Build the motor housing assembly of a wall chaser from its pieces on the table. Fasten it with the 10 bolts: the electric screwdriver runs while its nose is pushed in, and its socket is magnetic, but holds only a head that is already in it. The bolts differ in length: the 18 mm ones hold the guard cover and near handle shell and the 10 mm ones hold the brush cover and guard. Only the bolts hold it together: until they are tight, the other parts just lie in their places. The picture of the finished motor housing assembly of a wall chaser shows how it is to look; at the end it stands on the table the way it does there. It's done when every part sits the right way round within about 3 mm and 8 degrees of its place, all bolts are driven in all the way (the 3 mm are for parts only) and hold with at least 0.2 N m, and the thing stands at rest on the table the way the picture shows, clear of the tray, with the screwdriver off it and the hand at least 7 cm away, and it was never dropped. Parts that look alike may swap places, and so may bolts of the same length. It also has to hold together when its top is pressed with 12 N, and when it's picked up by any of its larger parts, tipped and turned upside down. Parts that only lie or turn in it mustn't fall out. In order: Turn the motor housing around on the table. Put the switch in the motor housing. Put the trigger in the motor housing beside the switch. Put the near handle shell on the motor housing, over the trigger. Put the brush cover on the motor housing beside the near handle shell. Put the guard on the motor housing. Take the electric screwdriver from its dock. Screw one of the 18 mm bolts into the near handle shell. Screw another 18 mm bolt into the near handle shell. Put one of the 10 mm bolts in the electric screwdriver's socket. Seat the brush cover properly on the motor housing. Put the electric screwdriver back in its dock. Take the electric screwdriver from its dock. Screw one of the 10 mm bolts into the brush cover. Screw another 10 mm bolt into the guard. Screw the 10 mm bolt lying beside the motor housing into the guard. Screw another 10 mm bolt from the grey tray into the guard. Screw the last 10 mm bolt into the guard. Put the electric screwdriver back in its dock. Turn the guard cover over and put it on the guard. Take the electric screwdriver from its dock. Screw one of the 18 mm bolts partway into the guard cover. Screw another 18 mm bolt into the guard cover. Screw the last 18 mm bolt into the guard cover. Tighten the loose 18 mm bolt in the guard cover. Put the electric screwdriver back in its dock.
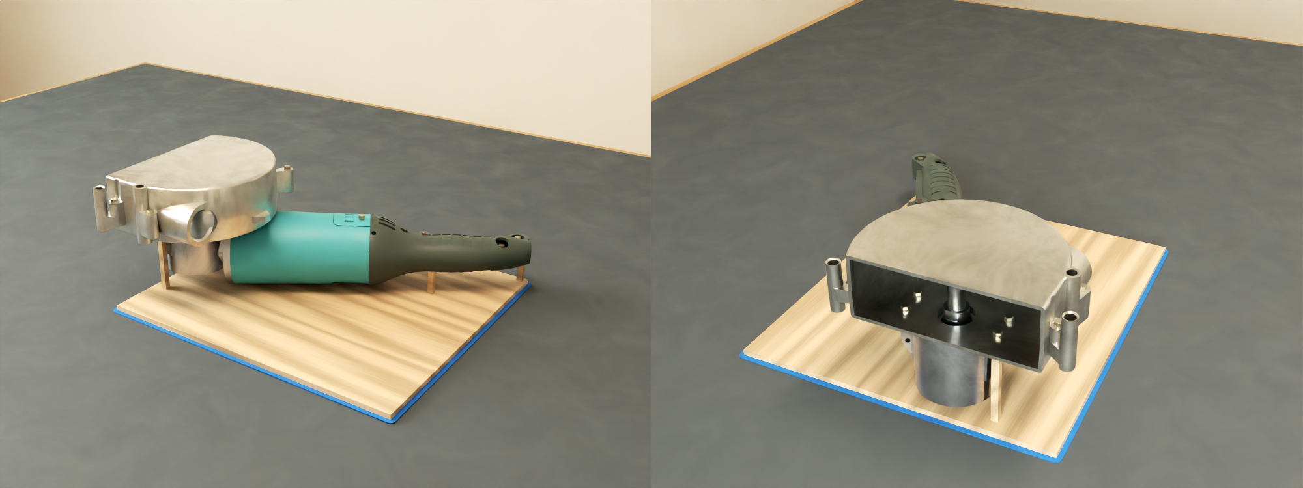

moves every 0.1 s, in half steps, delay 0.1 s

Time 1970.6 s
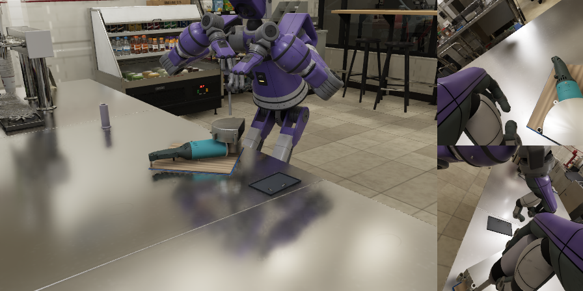C520 R509572633505600499534497406029t515522624i524565625m507566626r490543556e449567695 L518580594499600500576500565007t518468606i518437608m506456574r490460566e596578615

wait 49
R498492501
R496484501
R482482509
R456486520
R428492531
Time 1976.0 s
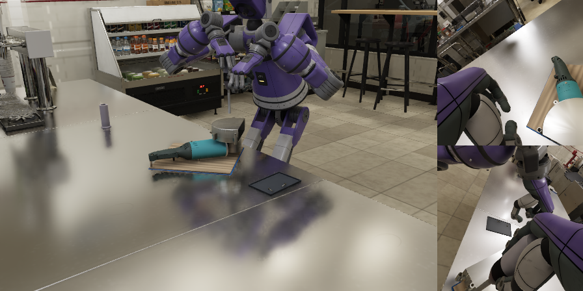C520 R506569634505600499534497406029t515522624i524566625m507566626r490543556e446566697 L518580594499600500576500565007t518468606i518437608m506456574r490460566e596578615

R410496539e451506571
R401496545
R401494543
R400494541
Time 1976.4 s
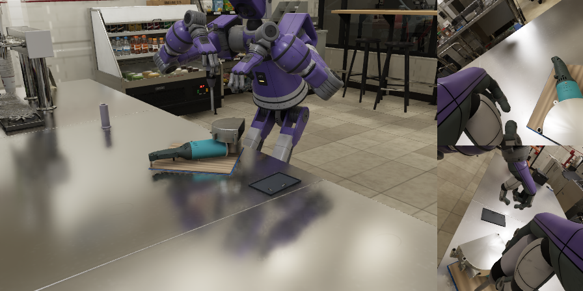C520 R489569642505600498534497406029t515522624i524565625m507566626r490543556e439567709 L518580594499600500576500565007t518468606i518437608m506456574r490460566e596577615

R402494540
R406498541
R406500541
R417506535
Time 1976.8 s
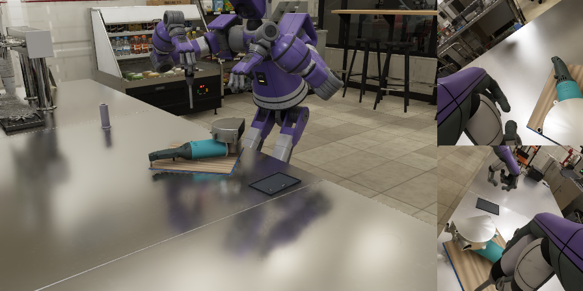C520 R465568652505600498534497406029t515522624i524565625m507566626r490543555e431568729 L518580594499600500576500565007t518468606i518437608m506456574r490460566e596578615

R442514523
R468516512
hold
R500500500
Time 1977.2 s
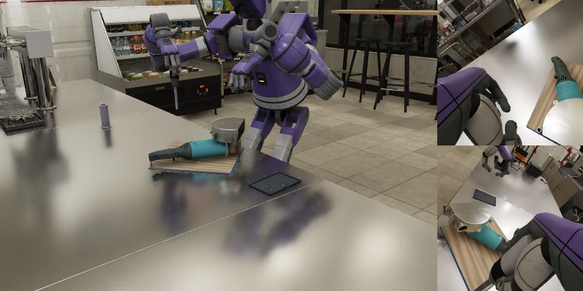C520 R454571656505600499534497406029t515522624i524565625m507566626r490543555e431569735 L518580594499600500576500565007t518468606i518437608m506456574r490460566e596577615

hold
R500498500
hold
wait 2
B501503500
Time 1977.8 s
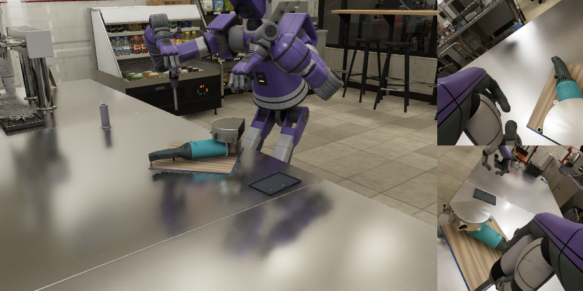C520 R454571656505600499534497406029t515522624i524565625m507566626r490543555e431569735 L518580594499600500576500565007t518468606i518437608m506456574r490460566e596577615

B502509500
B504516500
B506522500
B507527500
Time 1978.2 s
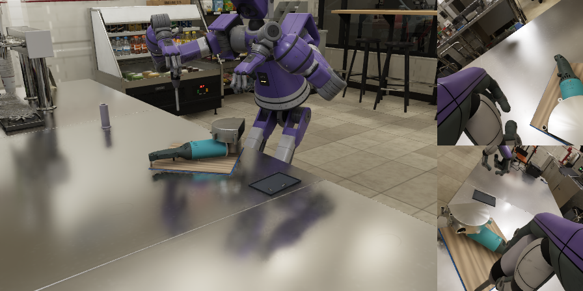C520 R456571652505600499534497406029t515522624i524565625m507566626r490543555e433569732 L521580591499600500576500565007t518468606i518437608m506456574r490460566e598577612

B508531500
B508533500
B508534500
B509535500
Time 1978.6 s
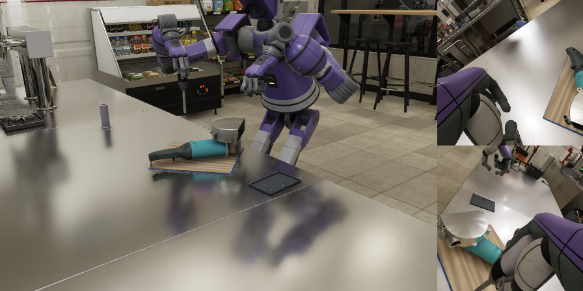C520 R465571641505600499534497406029t515522624i524565625m507566626r490543555e441569722 L529580579499600500576500565007t518468606i518437608m506456574r490460566e606577601

B509533500
B508530500
B506525500
B505520500
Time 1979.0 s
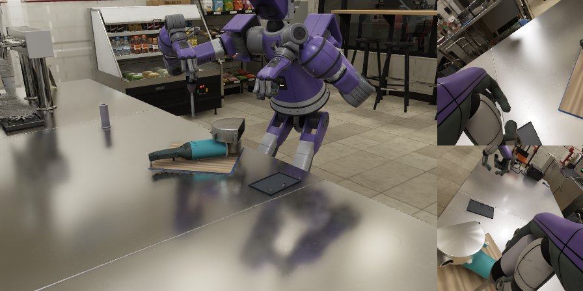C520 R474571629505600499534497406029t515522624i524565625m507566626r490543555e450569710 L538580567499600501576500565007t518468606i518437608m506456574r490460566e615577589

B504515500
B502509500
hold
hold
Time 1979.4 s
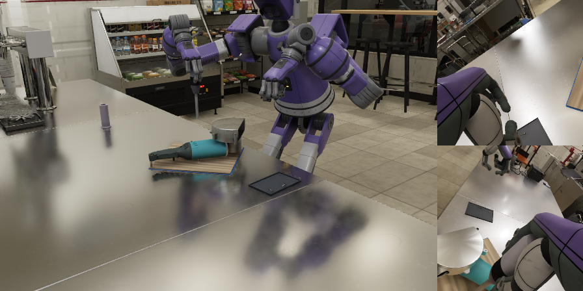C520 R477571624505600499534497406029t515522624i524565625m507566626r490543556e454569704 L542580563499600501576500565007t518468606i518437608m506456574r490460566e619577583

hold
hold
hold
hold
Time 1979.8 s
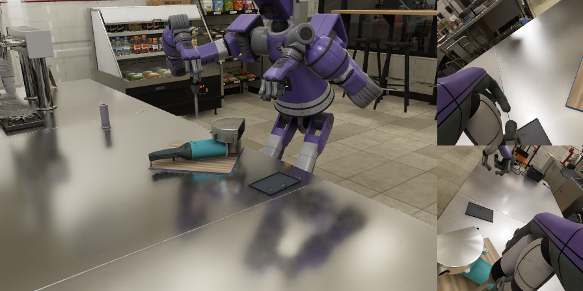C520 R477571625505600499534497406029t515522624i524565625m507566626r490543555e454569704 L541580563499600500576500565007t518468606i518437608m506456574r490460566e619577584

hold
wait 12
L499504498t500497500i500503500
L500520487503500501500t500498499i500502499
L500538477504502505500t501494497i501506497m500500497r500500498
